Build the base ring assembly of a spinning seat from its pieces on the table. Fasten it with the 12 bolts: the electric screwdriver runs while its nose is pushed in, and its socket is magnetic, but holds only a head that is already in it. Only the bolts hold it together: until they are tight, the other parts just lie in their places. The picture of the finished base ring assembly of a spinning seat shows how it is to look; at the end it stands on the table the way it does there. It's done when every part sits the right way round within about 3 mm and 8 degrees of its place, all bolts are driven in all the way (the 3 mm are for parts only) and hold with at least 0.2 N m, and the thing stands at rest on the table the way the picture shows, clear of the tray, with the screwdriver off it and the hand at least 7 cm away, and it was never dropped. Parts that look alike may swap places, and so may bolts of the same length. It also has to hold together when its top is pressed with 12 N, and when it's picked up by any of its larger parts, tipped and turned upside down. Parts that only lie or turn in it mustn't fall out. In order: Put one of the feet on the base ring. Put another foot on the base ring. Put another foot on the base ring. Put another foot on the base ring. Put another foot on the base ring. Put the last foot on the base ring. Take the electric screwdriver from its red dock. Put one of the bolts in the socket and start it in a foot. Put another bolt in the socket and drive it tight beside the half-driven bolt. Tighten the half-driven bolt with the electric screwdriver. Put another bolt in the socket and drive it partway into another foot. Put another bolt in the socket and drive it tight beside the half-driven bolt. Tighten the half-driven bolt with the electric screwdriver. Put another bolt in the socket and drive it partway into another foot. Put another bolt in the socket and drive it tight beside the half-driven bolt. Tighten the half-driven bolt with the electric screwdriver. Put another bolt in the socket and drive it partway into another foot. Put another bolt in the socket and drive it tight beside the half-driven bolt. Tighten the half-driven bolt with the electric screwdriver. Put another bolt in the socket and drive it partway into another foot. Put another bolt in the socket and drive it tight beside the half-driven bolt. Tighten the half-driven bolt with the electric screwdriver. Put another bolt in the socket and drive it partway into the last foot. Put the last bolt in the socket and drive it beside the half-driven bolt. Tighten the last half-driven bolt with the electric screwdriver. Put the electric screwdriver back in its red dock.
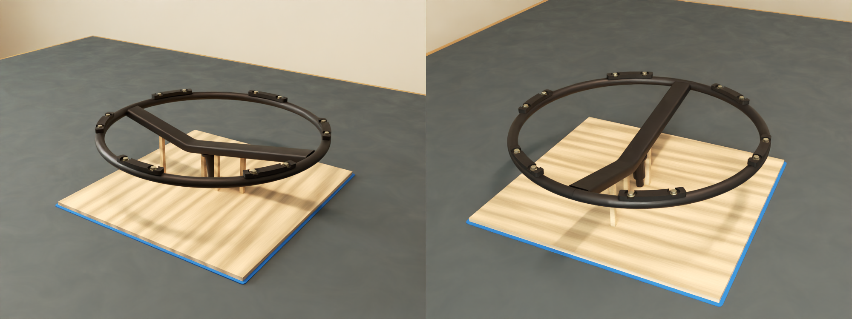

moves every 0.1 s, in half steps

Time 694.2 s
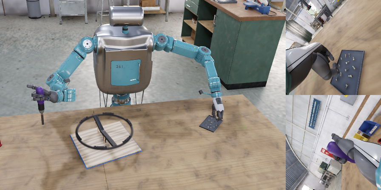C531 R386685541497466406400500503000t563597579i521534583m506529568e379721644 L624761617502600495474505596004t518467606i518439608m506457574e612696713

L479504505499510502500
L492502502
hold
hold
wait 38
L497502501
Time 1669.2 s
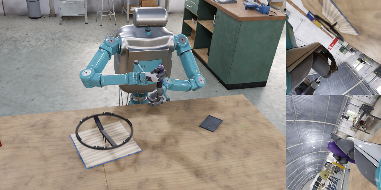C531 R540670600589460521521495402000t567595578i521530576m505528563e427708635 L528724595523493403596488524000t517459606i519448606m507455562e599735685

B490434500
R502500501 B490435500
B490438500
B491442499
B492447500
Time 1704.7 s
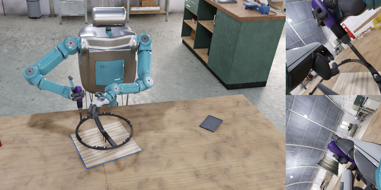C531 R439696579587458474469495405000t567595578i521530575m505528563e344714648 L442734570471577443529564571004t517466607i518439608m506456574e514728665

hold
R500496500
hold
hold
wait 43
R500496500
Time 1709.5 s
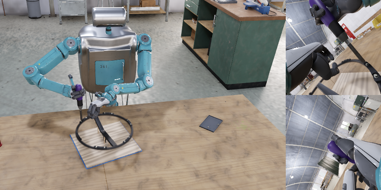C531 R439695579587458474469495405000t567595578i521530575m505528563e344713648 L442734570471577443529564571004t517466607i518439608m506456574e514728665

R500494500
R500486500
R500480500
R500464500
R500450500
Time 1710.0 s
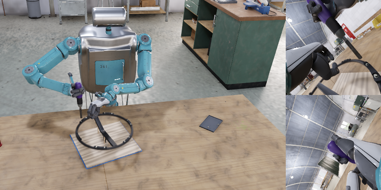C531 R439690579587458474469495405000t567595578i521530575m505528563e344711648 L442734570471577443529564571004t517466607i518439608m506456574e514728665

R502442501
R502442501
R499452502
R499468502
R502484501
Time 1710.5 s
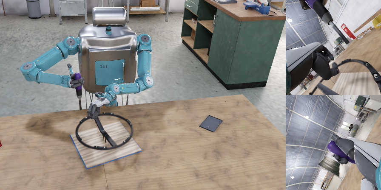C531 R439677579587458474469495405000t567595578i521530575m505528563e343706646 L442734570471577443529564571004t517466607i518439608m506456574e514728665

hold
hold
hold
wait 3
B500503500
B502510500
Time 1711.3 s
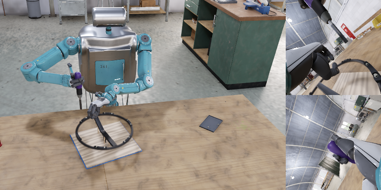C531 R439677579587458474469495405000t567595578i521530575m505528563e343706646 L443734570471577443529564571004t517466607i518439608m506456574e514728665

R502498501 B504520500
B505530500
B507538500
B508546500
B510552500
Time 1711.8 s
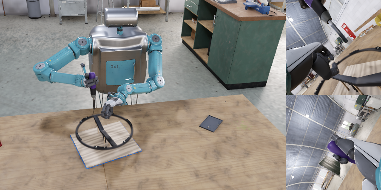C531 R460677581587458474469495405000t567595578i521530575m505528563e361705647 L463734572471577443529564571004t517466607i518439608m506456574e532728667

B511558499
B511562499
B511564500
B511564500
B512564500
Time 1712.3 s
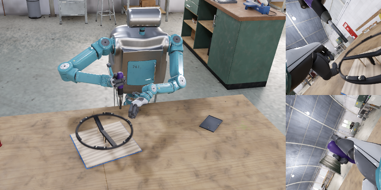C531 R496677583587458474469495405000t567595578i521530575m505528563e396706650 L499734574471577443529564571004t517466607i518439608m506456574e567728669

B511562500
B511559500
B510554499
B508547499
B507540500
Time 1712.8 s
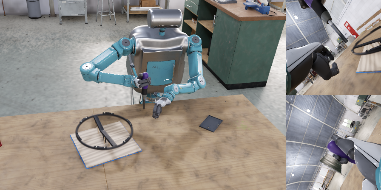C531 R526677586587458474469495405000t567595578i521530575m505528563e428706652 L529734577471577443529564571004t517466607i518439608m506456574e599728671

B506532500
B504523500
B502513500
hold
hold
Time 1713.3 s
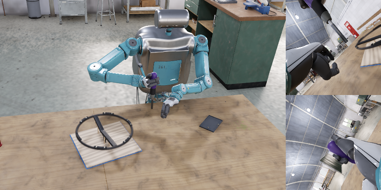C531 R535677586587458474469495405000t567595578i521530575m505528563e439706653 L538734577471577443529564571004t517466607i518439608m506456574e611728672

hold
hold
hold
hold
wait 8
R500496500 L500498500
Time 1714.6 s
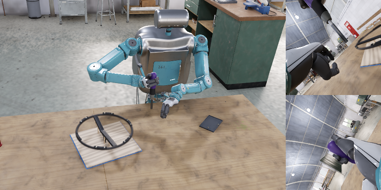C531 R535677586587458474469495405000t567595578i521530575m505528563e439706653 L538734577471577443529564571004t517466607i518439608m506456574e610728672

L500496500e503508495
Le506518489
R500498500e495516488 Le509526484
Re495516488 Le508528481
Re496516486 Le508530481
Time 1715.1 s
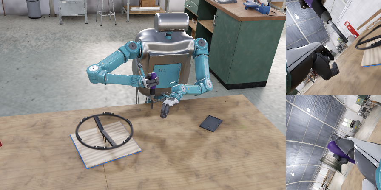C531 R535677586587458474469495405000t567595578i521530575m505528563e438709651 L538734577471577443529564571004t517466607i518439608m506456574e612733669

Re496516486 Le506530481
R502498501 L500500500e506528481
R500500500 L500500500e504524484
R500500500
L499500502e501510494
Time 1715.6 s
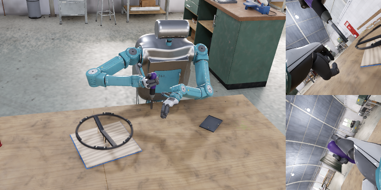C531 R535677586587458474469495405000t567595578i521530575m505528563e438713648 L538734577471577443529564571004t517466607i518439608m506456574e613739665

hold
hold
hold
hold
hold
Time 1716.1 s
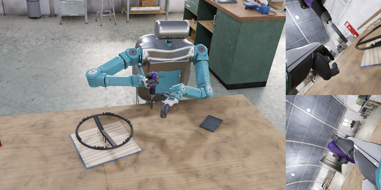C531 R535676586587458474469495405000t567595578i521530575m505528563e438713648 L538734577471576443529564571004t517466607i518439608m506456574e613740664

hold
hold
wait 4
L504500502t500496500i500504500
L513504505503500499500t500495500i500505500e523492494
L529508509506502497500i500505500e545484493
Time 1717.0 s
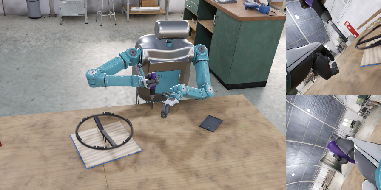C531 R535677586587458474469495405000t567595578i521530575m505528563e438713648 L539735578471577443529564571000t517464607i518442608m507456574e615739664

L551512519508504493500i500505500
L572516527511504492500i501505500
L588520534516504491500t500499500i501504500e586490517
L596522536517504489500t500497500
L599522535518506487500t500496500e584492530
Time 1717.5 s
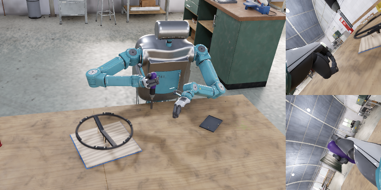C531 R535677586587458474469495405000t567595578i521530575m505528563e438713648 L559740585475585453536553577000t517461607i519448608m507456574e635737668

L601526536520506488500t501496497i501504497m500500499
L602528535519506490500t502489493i502512493m500500497
L602528535517506489500t503482487i504518487
L603528533518506487500t503479484i504520484m500500497
L601528532520504488500t504478484m500500497
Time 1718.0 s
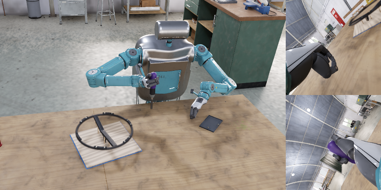C531 R535677586587458474469495405000t567595578i521530575m505528563e438713648 L586747596483593469545536582000t517459606i519450607m507456571e655734678

L600526534520504488500t504479484m500500497
L602526535518506487500t503480486i504518486m500500497
L602526535517506489500m500500497e552468546
L600526534519504490500i504517486m500500497
L600526534517504489500t504481487i504516487m500500497
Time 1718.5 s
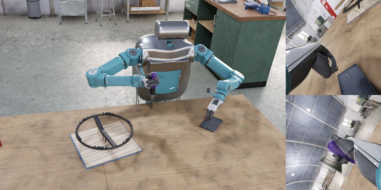C531 R535677586587458474469495405000t567595578i521530575m505528563e438713648 L613755606492599486551517584000t517459606i519450608m507456566e669726691

L598528533517506489500i504517487m500499498
L589526530517506489500t503481486
L571520525514504491500m500499499
L550514518510502494500t503481487
L530508512507500495500
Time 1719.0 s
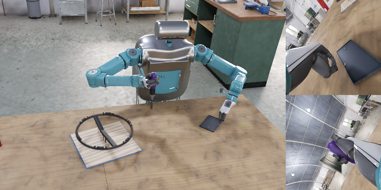C531 R535677586587458474469495405000t567595578i521530575m505528563e438713648 L634761614499600499555501583000t517459606i519450608m507455564e675723699

L515504506
Lt503482487i504516487
hold
hold
Lt503481487i504517487
hold
Lt503482487i504516487
hold
hold
Lt503481487i504517487
hold
Lt503482487i504516487
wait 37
L498506499500502500500
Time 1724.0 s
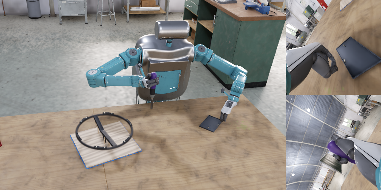C531 R535677586587458474469495405000t567595578i521530575m505528563e438713648 L636761614501600500555499584000t517459607i519450608m507455564e675722700

L494520499
L491534500499504502500
L490540501499504502500
L490536501
L493524501498502499500
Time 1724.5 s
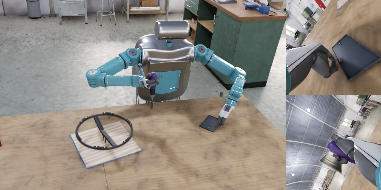C531 R535677586587458474469495405000t567595578i521530575m505528563e438713648 L634769614500600500557500582000t517459607i519450608m507455564e674726700

L496514503
hold
hold
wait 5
L497500501
L496500503
